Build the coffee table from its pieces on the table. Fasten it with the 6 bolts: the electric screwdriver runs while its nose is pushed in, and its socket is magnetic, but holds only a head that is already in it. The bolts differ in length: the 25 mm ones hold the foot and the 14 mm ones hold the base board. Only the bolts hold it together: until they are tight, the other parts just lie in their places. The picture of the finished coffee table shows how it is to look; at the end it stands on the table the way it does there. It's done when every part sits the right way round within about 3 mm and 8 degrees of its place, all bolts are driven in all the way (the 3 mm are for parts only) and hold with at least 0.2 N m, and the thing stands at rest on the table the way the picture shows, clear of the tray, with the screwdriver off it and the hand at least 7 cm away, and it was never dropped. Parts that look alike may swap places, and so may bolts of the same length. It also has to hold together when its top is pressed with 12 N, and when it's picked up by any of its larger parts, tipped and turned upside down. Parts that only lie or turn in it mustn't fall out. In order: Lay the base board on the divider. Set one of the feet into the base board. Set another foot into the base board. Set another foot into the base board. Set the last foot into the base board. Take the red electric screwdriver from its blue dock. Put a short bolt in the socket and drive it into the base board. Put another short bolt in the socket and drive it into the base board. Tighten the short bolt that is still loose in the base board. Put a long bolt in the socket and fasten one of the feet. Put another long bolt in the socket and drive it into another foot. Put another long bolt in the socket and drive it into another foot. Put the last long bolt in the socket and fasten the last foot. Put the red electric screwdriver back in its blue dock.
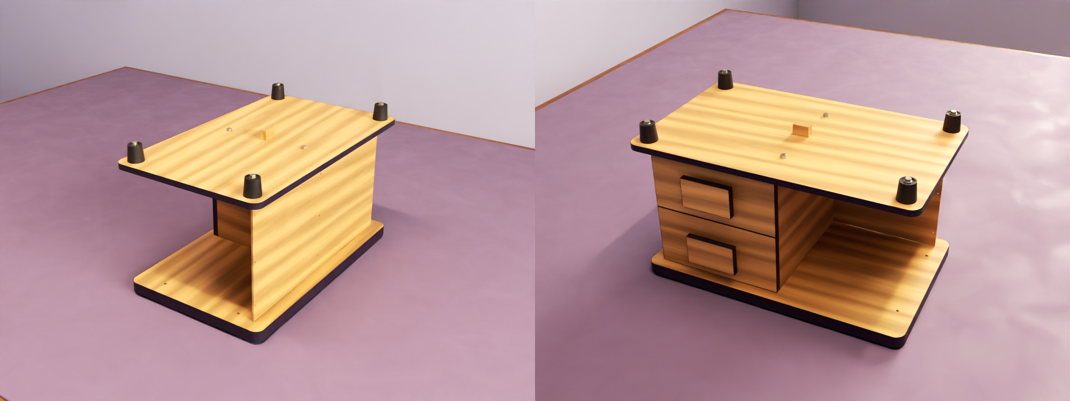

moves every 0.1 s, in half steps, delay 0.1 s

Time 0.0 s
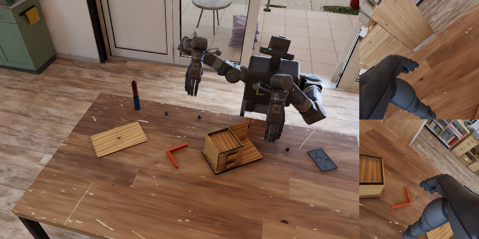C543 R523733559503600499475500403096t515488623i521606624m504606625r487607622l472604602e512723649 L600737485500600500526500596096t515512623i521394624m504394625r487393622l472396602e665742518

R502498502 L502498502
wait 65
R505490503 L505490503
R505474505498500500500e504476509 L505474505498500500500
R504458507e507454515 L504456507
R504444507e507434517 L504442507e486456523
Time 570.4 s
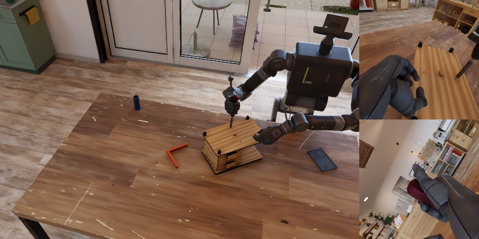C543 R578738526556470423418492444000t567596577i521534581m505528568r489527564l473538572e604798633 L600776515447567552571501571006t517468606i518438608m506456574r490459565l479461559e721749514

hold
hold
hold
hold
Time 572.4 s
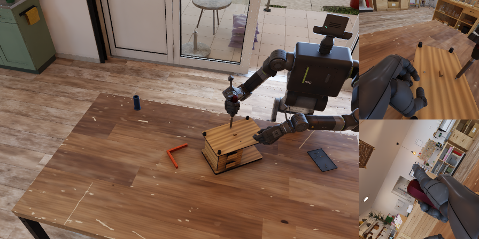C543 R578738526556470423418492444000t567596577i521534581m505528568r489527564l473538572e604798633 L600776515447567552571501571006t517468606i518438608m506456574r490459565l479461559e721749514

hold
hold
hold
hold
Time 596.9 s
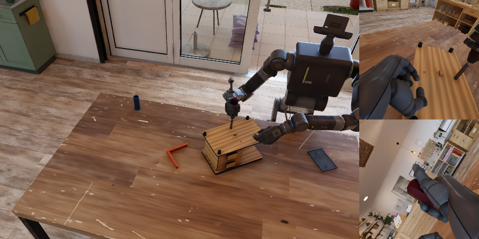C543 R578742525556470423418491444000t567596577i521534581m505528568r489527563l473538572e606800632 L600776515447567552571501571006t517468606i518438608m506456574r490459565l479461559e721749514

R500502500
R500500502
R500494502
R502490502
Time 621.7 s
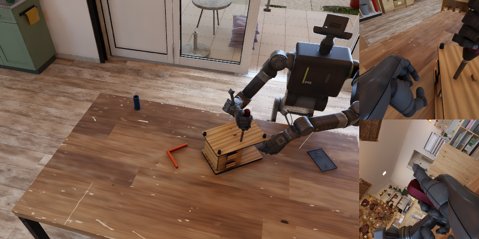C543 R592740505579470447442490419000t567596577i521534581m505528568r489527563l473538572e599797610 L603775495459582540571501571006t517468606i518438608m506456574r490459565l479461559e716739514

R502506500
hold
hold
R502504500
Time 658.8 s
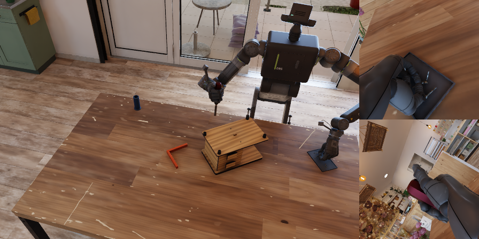C543 R560726540579470447442490419000t567596577i521534581m505528568r489527563l473537572e561792641 L702829520472596504516501599000t518459604i520446606m506455563r489457556l478458551e783755580

L504494501
L502488502
L500480500
L500476500t502488493i502511492
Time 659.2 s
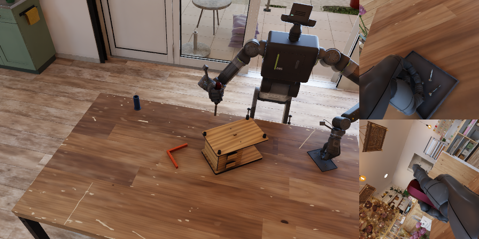C543 R560726540579470447442490419000t567596577i521534581m505528568r489527563l473537572e561792641 L702828520472596504516501599000t518459604i520447606m506455563r489457556l478458551e783754580

L502476500
L502484502
hold
hold
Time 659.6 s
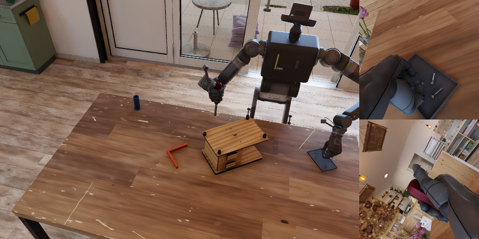C543 R560726540579470447442490419000t567596577i521534581m505528568r489527563l473537572e561792641 L702824520472596504515501599000t518459604i519447606m506455563r489457556l478458551e784753580

L498498500
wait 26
Lt502489494
hold
hold
hold
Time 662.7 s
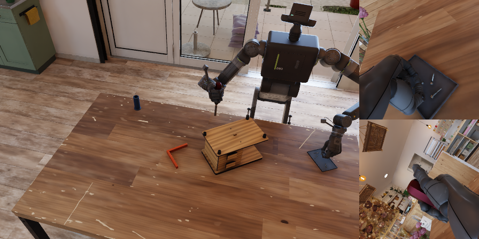C543 R560726540579470447442490419000t567596577i521534581m505528568r489527563l473537572e561792641 L702824520472596504516501599000t518459605i519447606m506455563r489457556l478458551e784753580

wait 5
R509496496 L500488500
R520494490 L499476496
R542488477 L490464480502498512500
R560484466 L478458460503496524500
R577482456500498500500 L471458445504494532500
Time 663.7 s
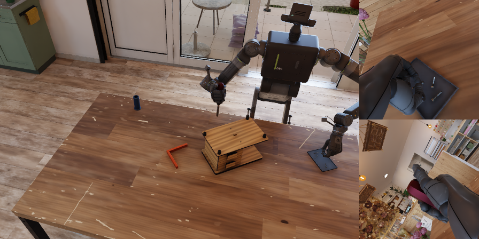C543 R568725535579470447442490419000t567596577i521534581m505528568r489527563l473537572e561792638 L699818516465593504514501599000t518459605i519447606m506455563r489457556l478458551e784751579

R584480453 L469462437505494536500
R588480452500496502500 L469462435503494538500
R590480451502496502500 L469458435502494538500
R588482452502496502500e549502431 L467454439502494538500e478500474
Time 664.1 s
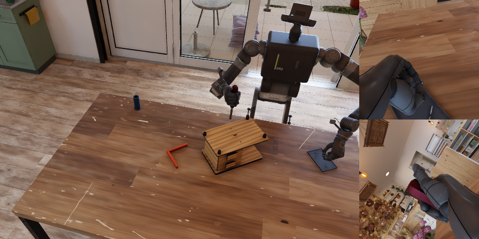C543 R586721525581470449444490418000t567596577i521534581m505528568r489527563l473537572e566792626 L691809503441581505510501599000t519459605i519447606m506455563r489457556l478458551e780753574

R588480452500496500500 L464452440502492538500
R588478452500494500500 L462446442502492538500
R587478454500494502500 L459444447502494538500
R589478454500494502500e543484440 L459438449500494539500
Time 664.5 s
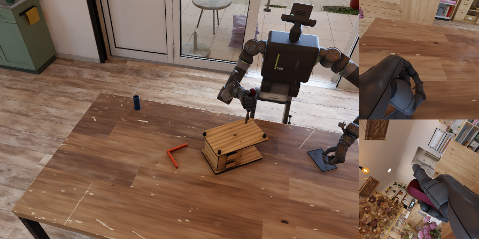C543 R602718515582470452447490416000t567596577i521534581m505528568r489527563l473537572e577791612 L684800492423564504506501600000t519459605i519447606m506455563r489457556l478458551e774754568

R590480451502494500500e530478445 L458434451499494537500
R590480451502492500500e512468449 L456434452499492537500
R586480452500492502500e500458449 L454434454502494538500
R582480453500492502500e496450450 L453432456500494539500
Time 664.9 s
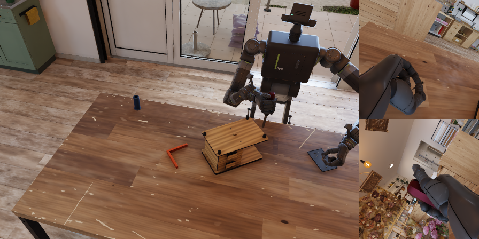C543 R624714503585470457453490413000t567596577i521534581m505528568r489527563l473537572e581785601 L673784479407538500501501600000t519459605i519447606m506455563r489457556l478458551e766760564

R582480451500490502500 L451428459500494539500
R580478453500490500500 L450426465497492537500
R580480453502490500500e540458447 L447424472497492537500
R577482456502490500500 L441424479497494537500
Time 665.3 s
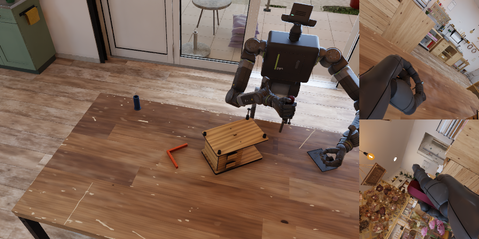C543 R642711493588470464459490409000t567596577i521534581m505528568r489527563l473537572e587776590 L662768471401511496496501600000t519459605i519447606m506455563r489457556l478458551e754768560

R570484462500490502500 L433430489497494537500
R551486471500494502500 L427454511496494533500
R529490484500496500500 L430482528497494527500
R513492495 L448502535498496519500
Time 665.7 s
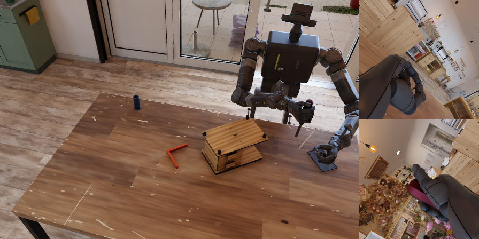C543 R653708486590470469465490407000t567596577i521534581m505528568r489527563l473537572e592768583 L648758471401488492492501600000t519458604i519448605m506455563r489457556l478458551e741776560

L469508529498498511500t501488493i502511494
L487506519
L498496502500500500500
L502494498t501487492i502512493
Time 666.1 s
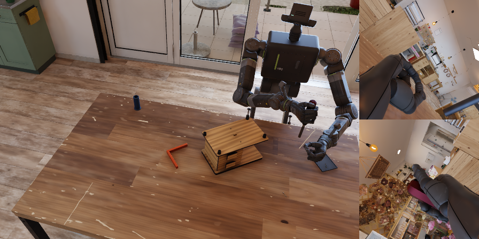C543 R654708486590469469465490407000t567596577i521534581m505528568r489527563l473537572e592768583 L645759475402483491491502600000t519458605i520448606m506455563r489457556l478458551e737780563

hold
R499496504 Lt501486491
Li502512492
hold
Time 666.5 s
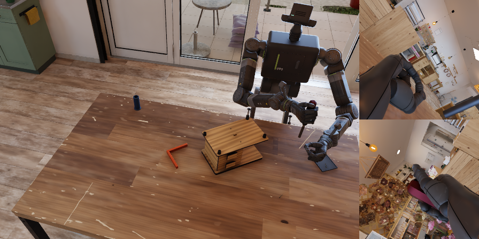C543 R654708486590469469465490407000t567596577i521534581m505528568r489527563l473537572e592768583 L645759474402483491491501600000t519458606i520449607m506455563r489457556l478458551e737780562

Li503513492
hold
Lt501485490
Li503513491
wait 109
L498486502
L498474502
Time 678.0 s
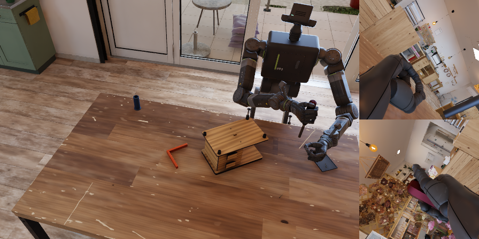C543 R654708486590469469465490407000t567596577i521534581m505528568r489527563l473537572e592768583 L645759474402483491491501600000t519457606i519449607m506455563r489457556l478458551e738779562

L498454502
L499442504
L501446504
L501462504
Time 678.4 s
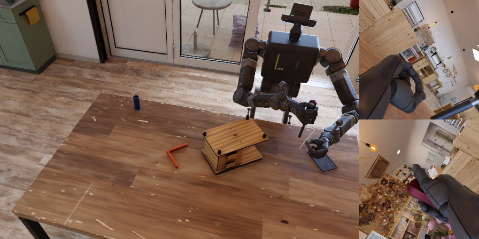C543 R654708486590469469465490407000t567596577i521534581m505528568r489527563l473537572e592768583 L645749474402483491491502600000t519457606i519449607m506455563r489457556l478458551e745766555

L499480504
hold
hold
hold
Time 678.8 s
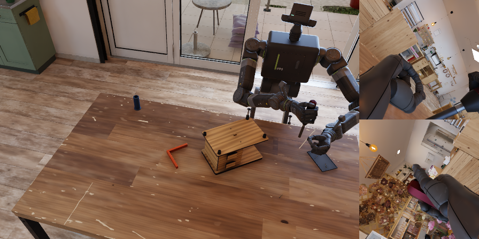C543 R654708486590469469465490407000t567596577i521534581m505528568r489527563l473537572e592768583 L645747474402483491491502600000t519457606i519449607m506455563r489457556l478458551e747763554

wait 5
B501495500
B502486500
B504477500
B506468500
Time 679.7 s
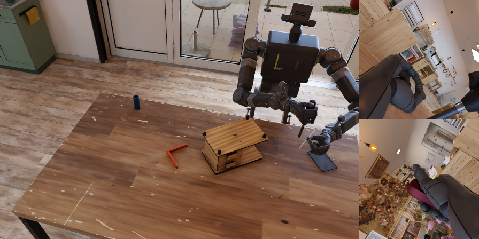C543 R650708486590470469465490407000t567596577i521534581m505528568r489527563l473537572e586768583 L641747474402483491491501600000t519457606i519449607m506455563r489457556l478458551e741762554

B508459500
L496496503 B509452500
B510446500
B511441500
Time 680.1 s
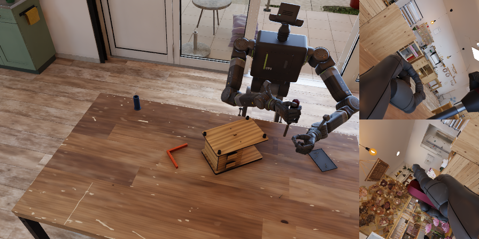C543 R631708488590469469465490407000t567596577i521534581m505528568r489527563l473537572e566768585 L622747476402483491491502600000t519457606i519449607m506455563r489457556l478458551e720763556

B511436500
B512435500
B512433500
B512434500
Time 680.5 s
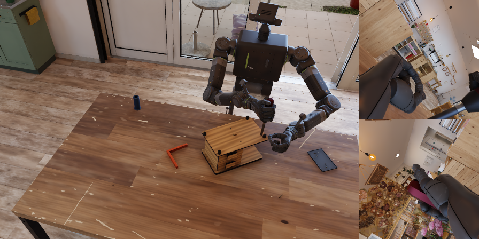C543 R602708490590469469465490407000t567596577i521534581m505528568r489527563l473537572e537768587 L594746478402483491491502600000t519457606i519449607m506455563r489457556l478458551e692763559

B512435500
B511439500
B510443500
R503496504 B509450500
